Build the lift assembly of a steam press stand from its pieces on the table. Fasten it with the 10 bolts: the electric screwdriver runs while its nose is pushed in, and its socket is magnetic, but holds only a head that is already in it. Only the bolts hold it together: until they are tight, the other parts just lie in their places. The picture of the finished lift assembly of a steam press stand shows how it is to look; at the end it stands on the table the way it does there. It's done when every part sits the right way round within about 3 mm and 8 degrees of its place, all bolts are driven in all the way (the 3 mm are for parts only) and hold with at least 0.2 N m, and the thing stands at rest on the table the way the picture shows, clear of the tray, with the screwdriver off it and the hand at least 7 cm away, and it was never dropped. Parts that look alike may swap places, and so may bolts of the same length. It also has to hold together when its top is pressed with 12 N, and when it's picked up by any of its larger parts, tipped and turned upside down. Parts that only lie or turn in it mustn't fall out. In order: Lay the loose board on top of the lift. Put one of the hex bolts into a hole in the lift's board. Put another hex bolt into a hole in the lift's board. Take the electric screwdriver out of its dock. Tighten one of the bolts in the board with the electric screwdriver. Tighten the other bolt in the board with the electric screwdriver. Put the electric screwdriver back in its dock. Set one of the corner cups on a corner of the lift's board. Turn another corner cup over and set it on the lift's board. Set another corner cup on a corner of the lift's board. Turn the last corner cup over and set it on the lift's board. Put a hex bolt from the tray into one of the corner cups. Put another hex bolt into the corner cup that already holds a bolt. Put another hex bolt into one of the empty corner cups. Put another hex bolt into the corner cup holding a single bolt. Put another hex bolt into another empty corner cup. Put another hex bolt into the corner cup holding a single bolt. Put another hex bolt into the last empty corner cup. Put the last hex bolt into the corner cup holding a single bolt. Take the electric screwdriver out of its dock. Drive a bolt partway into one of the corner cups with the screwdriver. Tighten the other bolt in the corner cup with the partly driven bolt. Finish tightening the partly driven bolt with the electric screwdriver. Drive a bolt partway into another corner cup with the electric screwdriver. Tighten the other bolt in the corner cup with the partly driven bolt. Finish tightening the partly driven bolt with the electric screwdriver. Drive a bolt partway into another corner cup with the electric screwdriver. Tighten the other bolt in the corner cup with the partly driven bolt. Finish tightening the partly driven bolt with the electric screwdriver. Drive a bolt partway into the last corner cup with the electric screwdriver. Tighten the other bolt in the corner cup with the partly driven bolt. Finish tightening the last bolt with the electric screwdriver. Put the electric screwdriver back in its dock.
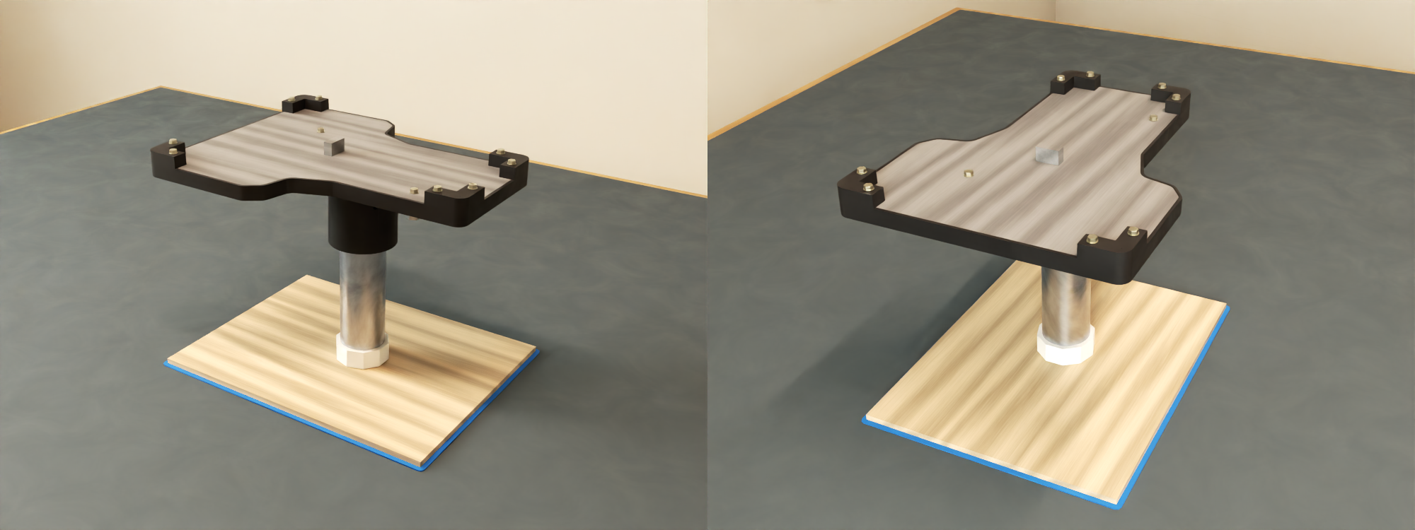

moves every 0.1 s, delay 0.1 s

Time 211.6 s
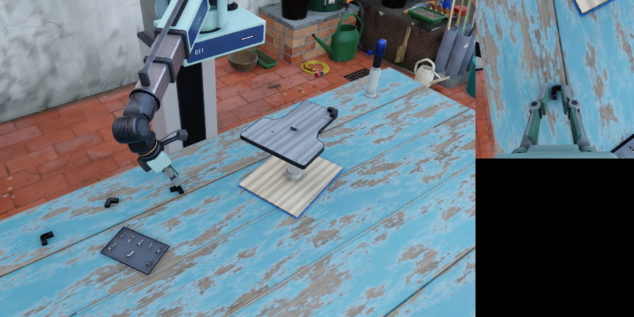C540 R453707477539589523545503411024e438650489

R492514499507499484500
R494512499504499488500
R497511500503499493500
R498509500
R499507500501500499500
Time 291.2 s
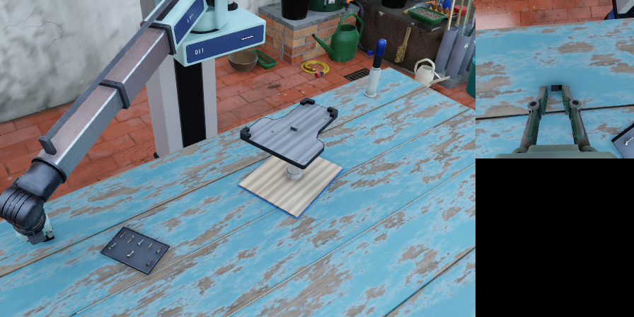C540 R373711426476587543586499550026e396657426

R501502499510501508500
R501503499506501505500
R500503500
hold
hold
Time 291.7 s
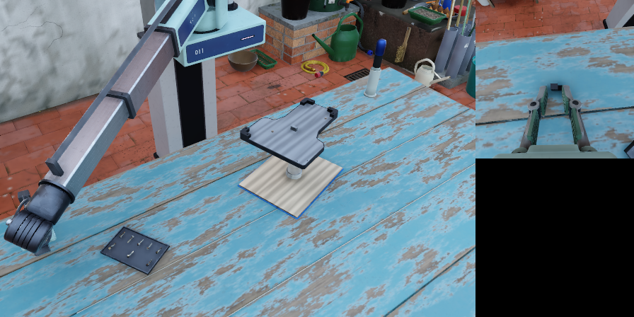C540 R374712425468577555587501549026e400663418

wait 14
R500501500500500500474
hold
hold
hold
hold
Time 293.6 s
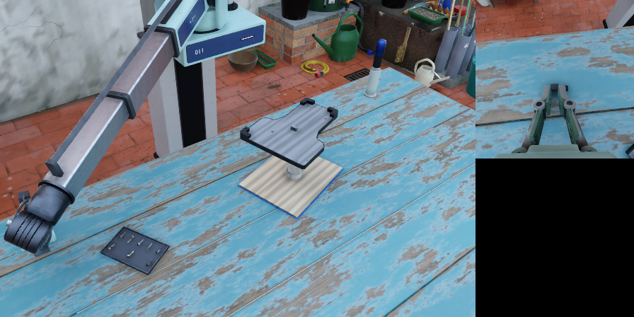C540 R374712426468577555587501549011e400664418

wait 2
R500499500
hold
R501495500
R503491500
R510485501498498499500
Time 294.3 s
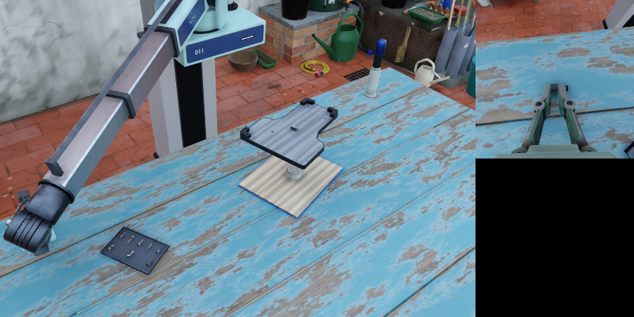C540 R374711426468577555587501549012e400663418

R519481503495497497500
R532479505491496495500
R543479506488495493500
R553481508486493492500
R558483509484493491500
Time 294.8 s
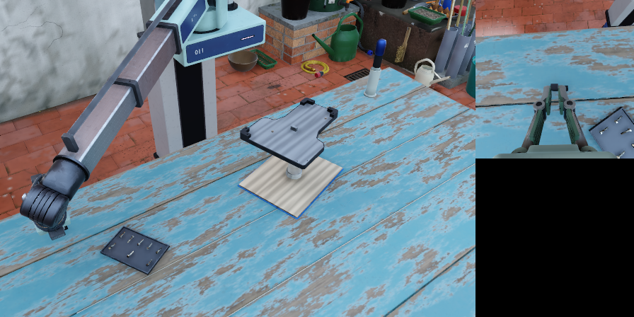C540 R387703427471585544584502554012e409652425

R560482510483493491500
R560482511483494490500
R561482512484494490500
R562482513484494489500
R562483514484494489500
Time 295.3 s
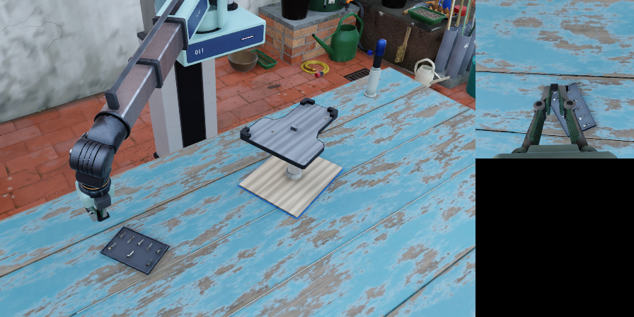C540 R415694432480597517579505562012e429638445

R561483515485494489500
R561483513485494489500
R563483511485494489500
R563482510485495488500
R562481511486495488500
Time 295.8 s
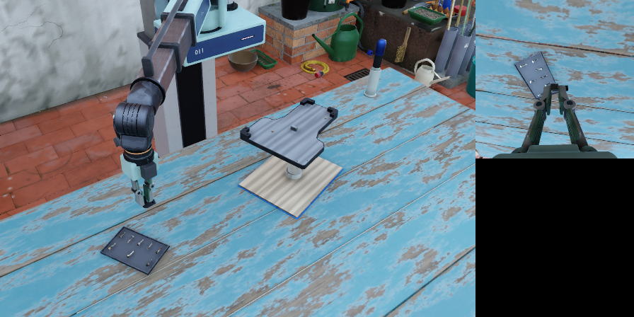C540 R444686438496600492573508568012e447629466

R562481512486495487500
R563481512487495487500
R564480513487496487500
R564479513488496487500
R564479513488496487500
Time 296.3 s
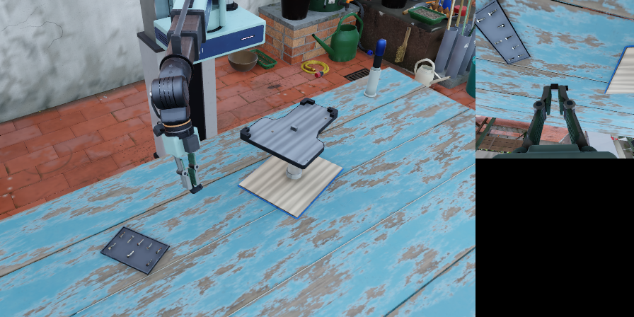C540 R473677443517594471570509571012e462624483

R564479512489496487500
R564480511490496486500
R563481511490496486500
R562482510491496485500
R561484510491497485500
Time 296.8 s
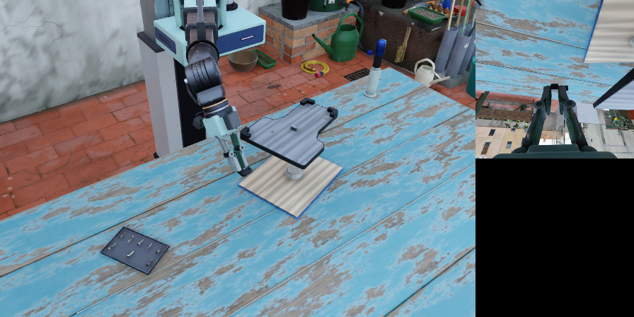C540 R502668449537583458567507574012e477621497

R560484510492497486500
R559485511493497486500
R552488510495497488500
R543493508496498490500
R528500506497499493500
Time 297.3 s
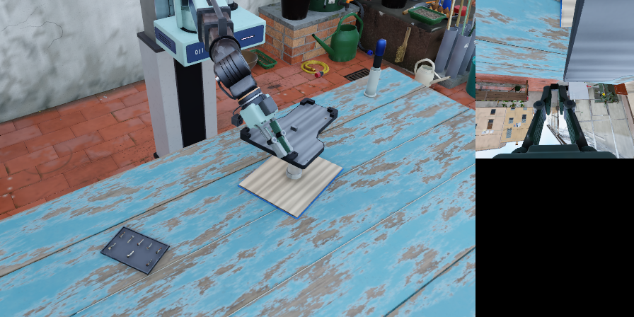C540 R529661453555568452565502576012e491622505

R516507504
R507509502499499498500
R503509500
R501506500
R501503500
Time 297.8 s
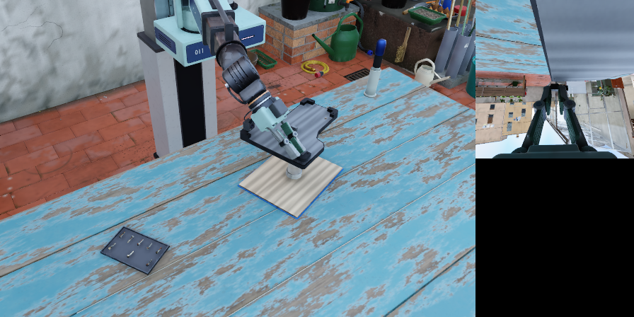C540 R535664454559564451564500577012e495626507

hold
hold
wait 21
R500502499500500499500
R500504499
R499505499499500499500
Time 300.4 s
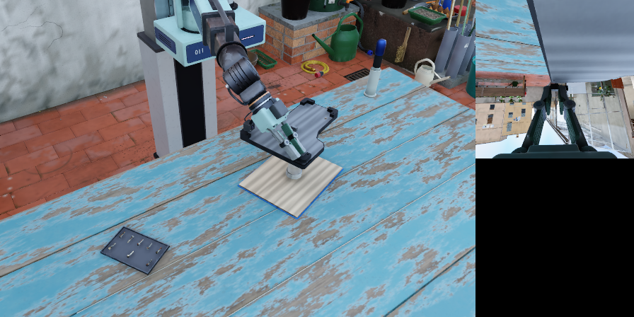C540 R535664454559564451564500577012e495627507

R499505500
hold
R500502499
hold
R500501499
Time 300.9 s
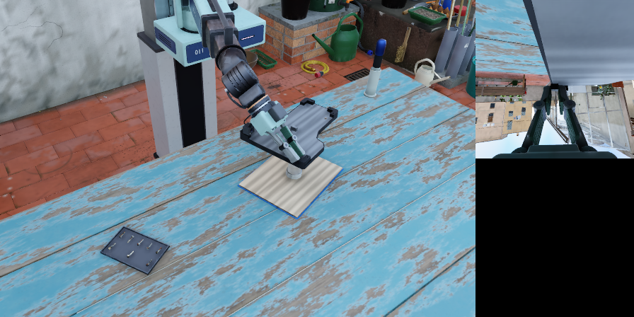C540 R535666454560563450564500577012e495629507

hold
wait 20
R499501501
hold
R500502500
hold
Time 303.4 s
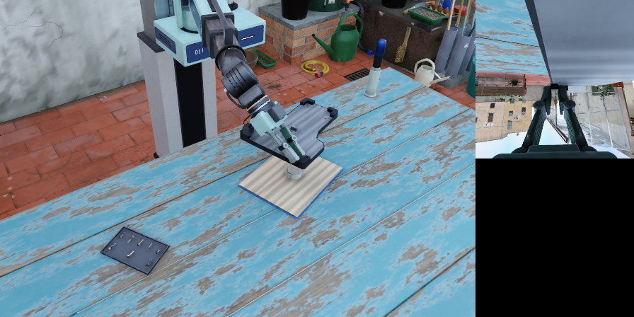C540 R535666454560563450564500577012e495629507

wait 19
R501501499500499500500
hold
hold
R500502500
hold
hold
hold
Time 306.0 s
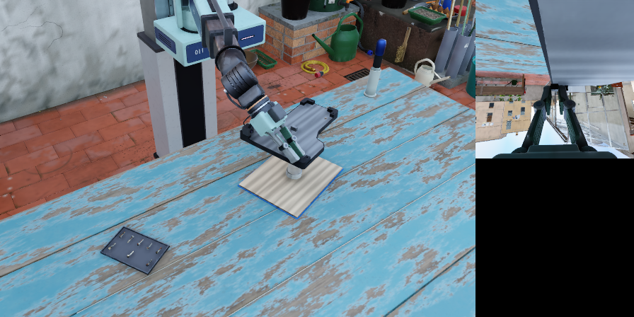C540 R535666454560562450563500577012e494629507

hold
hold
hold
hold
hold
hold
hold
hold
hold
hold
hold
hold
hold
hold
hold
hold
R501501501
hold
hold
R500502500
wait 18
R500502500500499500500
R500501499
R500500499
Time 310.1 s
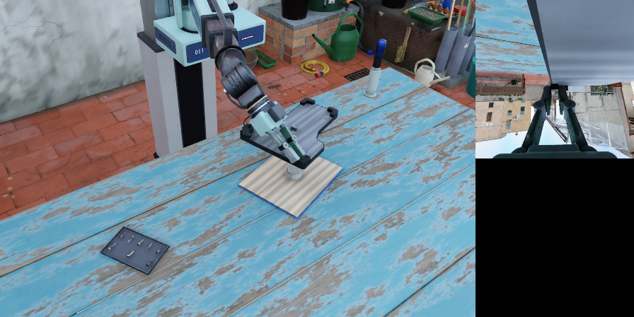C540 R535666454561562451563500578012e494629507

hold
hold
R500501500
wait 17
R500501500500500500515
R500501500500500500511
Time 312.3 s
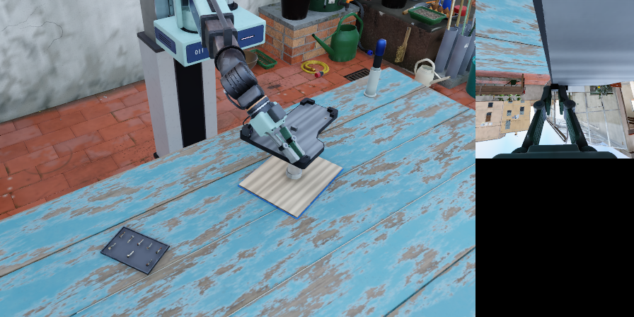C540 R535666454561562451563500578012e494629507

hold
hold
hold
hold
R499499501
R497497503
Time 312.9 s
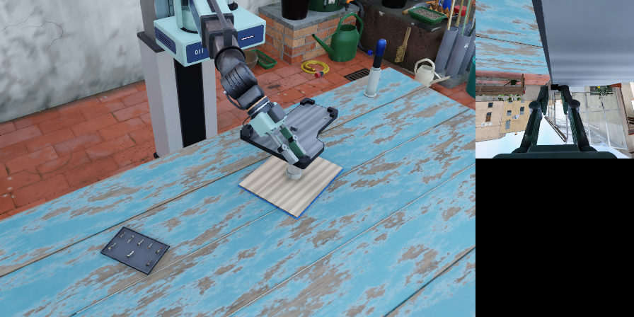C540 R535667454561562451563500578023e494629507

R495495505
R494493505
R494493505
R495495504
R497497503
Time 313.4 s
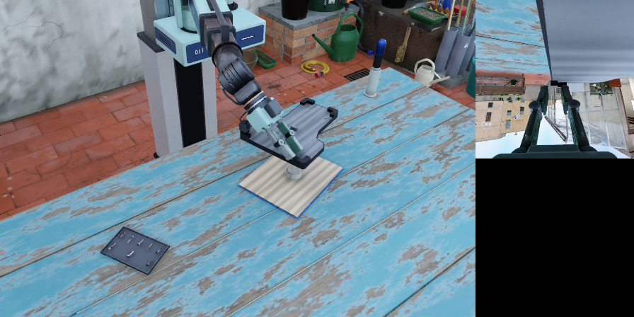C540 R532664456561562451563500578023e492627509

hold
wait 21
R501500499
R503502497501499500500
R505503496
R506505494501499501500
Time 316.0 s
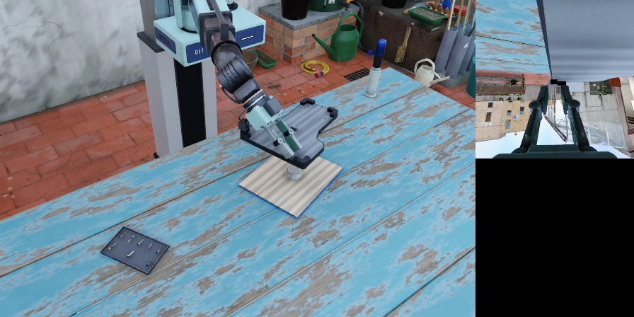C540 R532664456561562451562500578023e492627509

R506506494501499501500
R505506495501499501500
R504505497501499501500
hold
hold
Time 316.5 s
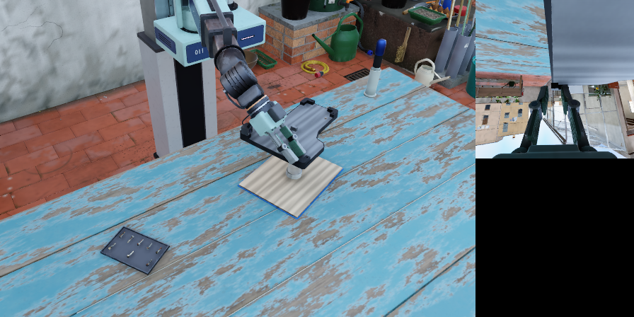C540 R535666454561564453561500579023e494628505

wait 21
R500500500500500500477
hold
hold
hold
hold
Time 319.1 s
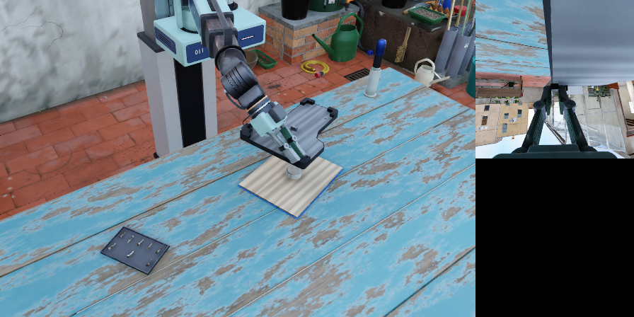C540 R535666454561564453561500579012e494628505

hold
R500500500500501500500
R501500501500503500500
R502500501500504500500
hold
hold
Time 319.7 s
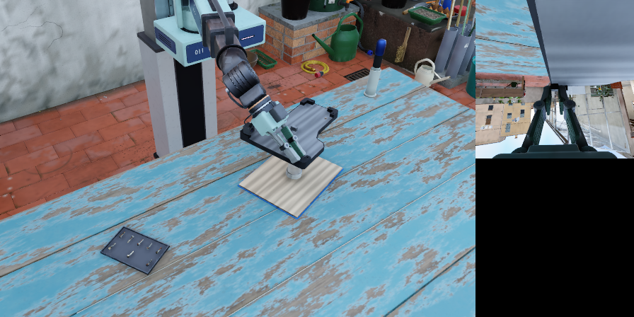C540 R535666454559564451563500577012e495628506

R499501500
hold
hold
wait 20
R500501499500499500500
hold
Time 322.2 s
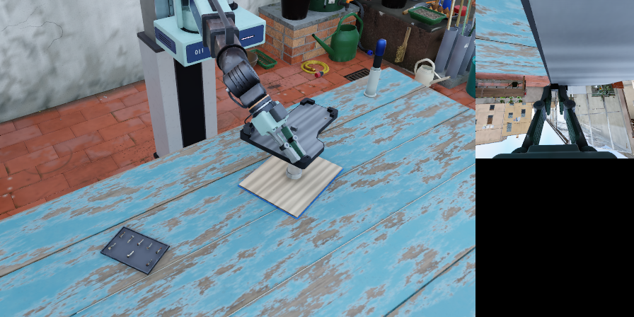C540 R535666454559564451564500577012e495628507

R500501499500499500500
hold
R499502500
hold
hold
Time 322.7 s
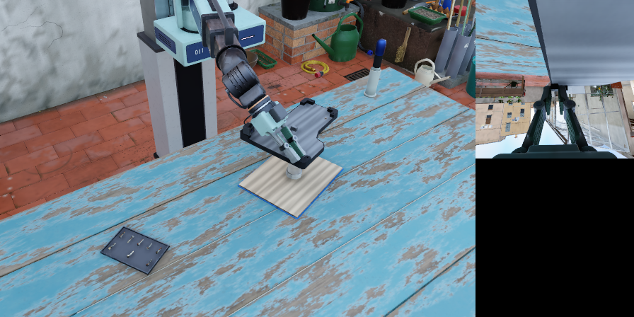C540 R535666454560564452563500578012e495628506

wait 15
R500501500
R500500500500499500500
R500500500500498500500
R500500499
hold
hold
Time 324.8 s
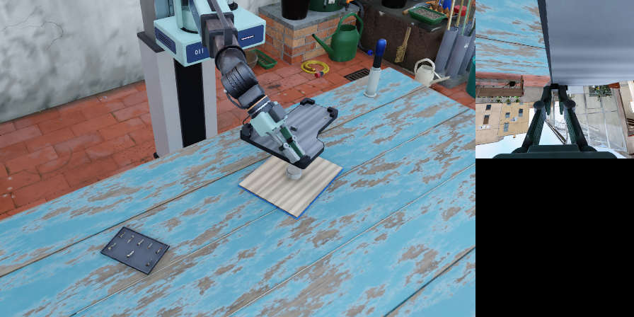C540 R535666454561564453562500579012e494628506

R500501500
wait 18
R500500500500499500500
hold
R501500499
hold
hold
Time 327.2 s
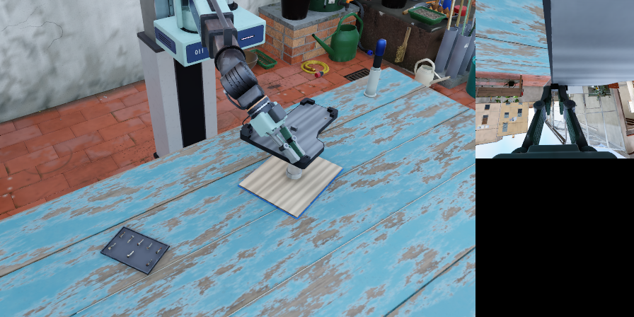C540 R535666454561564453561500579012e494628505

hold
R499500500
hold
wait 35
R501500500500500500515
R501500500500500500511
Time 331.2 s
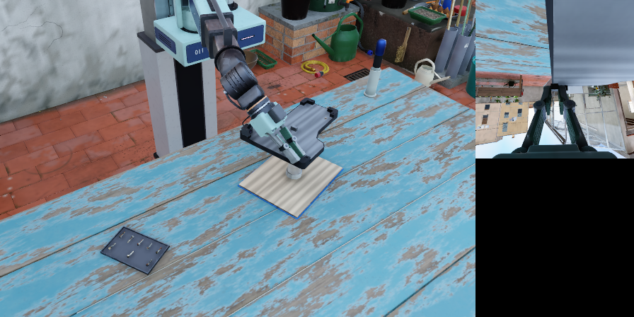C540 R535666454561564453561500579012e494628505

hold
hold
hold
R499500500
R499500501
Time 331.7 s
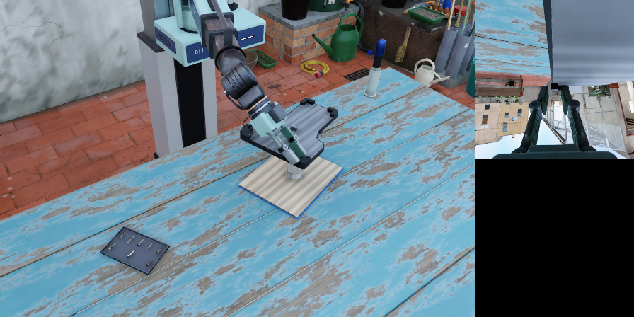C540 R535666454561564453561500579023e494628505

R497498503
R495495504
R493493505
R492493505
R494494504
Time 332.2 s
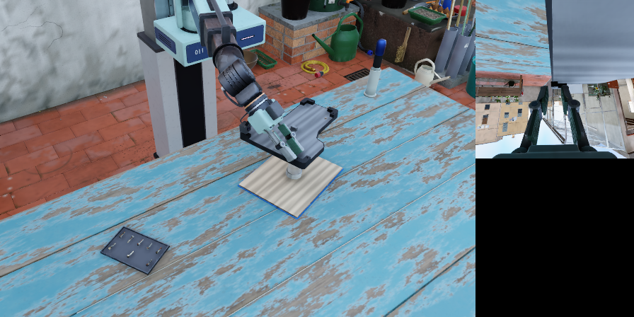C540 R533665455561564453561500579023e493627506

hold
hold
R500500500
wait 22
R500501500
R502502499
R504503497
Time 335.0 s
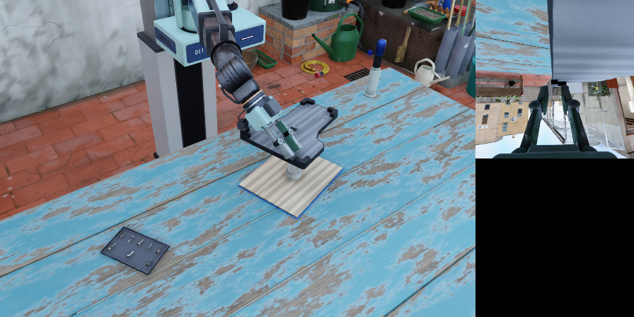C540 R532664456561564453561500579023e492626508

R506504495
R507505494
R506505495501500500500
R505504496
R503503498
